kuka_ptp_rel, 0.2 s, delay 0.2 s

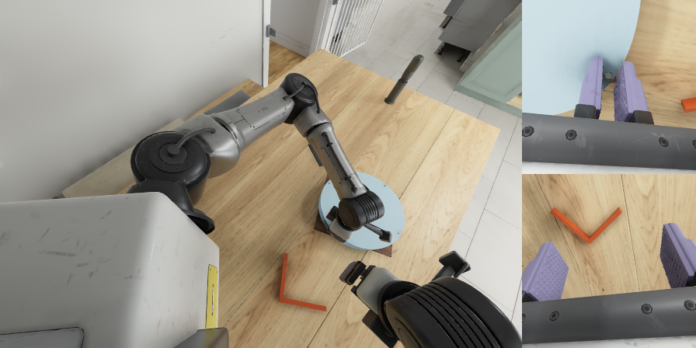R joints 84 14 -78 123 81 -98 67, 362 38 274, 13 11 -98, 64 -77 0, 94. L joints 70 50 -96 119 67 -78 30, 411 208 63, 0 -1 -100, -67 -74 0, 15. Torso joints 553. Base. Camera 165 66 685, 4 49 -87, 100 -8 0

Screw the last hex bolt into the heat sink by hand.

R: PTP_REL {A1 0.06, A2 -0.02, A3 0.06, A4 -0.04, A5 0.07, A6 -0.03, A7 -0.01}
L: PTP_REL {A1 -1.27, A2 0.07, A3 1.72, A4 -0.03, A5 -0.27, A6 -1.04, A7 22.49}
